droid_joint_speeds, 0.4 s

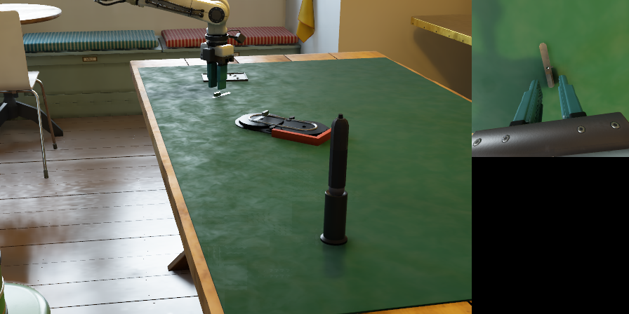R joints -80 73 104 86 106 75 -46, 755 385 39, 0 -1 -100, 59 -80 0, 28. Torso joints 433. Base. Camera 405 -1727 578, 18 92 -34, 98 -19 0

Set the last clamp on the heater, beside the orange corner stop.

[0.01, -0.01, 0.01, -0.03, 0.01, -0.01, 0.01, 0.71, 0.000, 0.000, 0.000, 0.000]
